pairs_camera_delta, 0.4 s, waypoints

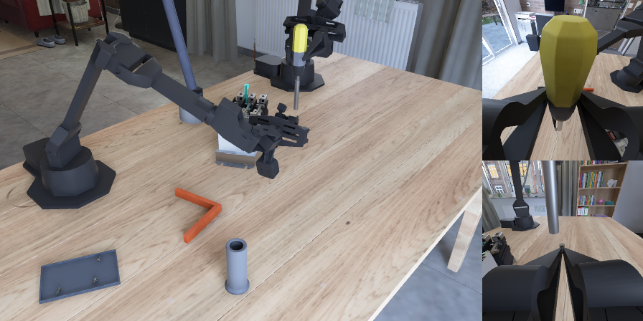R 137 -98 1096, 57 -26 78, 82 26 -51, 2. L 134 -243 1021, -45 81 -37, -85 -27 45, 30. Camera 664, -1 -84 -54

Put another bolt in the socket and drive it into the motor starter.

R: rotation rx=+0.0 ry=+0.0 rz=+0.1 grip=-2 | L: position x=+6 y=+13 z=+8 rotation rx=+0.3 ry=-0.1 rz=-0.1 grip=-11
